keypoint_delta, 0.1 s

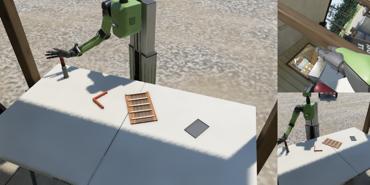R -663 1000 1622, -9 -16 -98, -99 -11 11, 48, tips 69 88 86, 34 145 94, 6 157 98, -23 148 93. Base. Camera 1197, -1 65 76, 100 1 0

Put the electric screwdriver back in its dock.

R499500503504501500495500501t500500500i500501499m500500500r500499500 B500500500
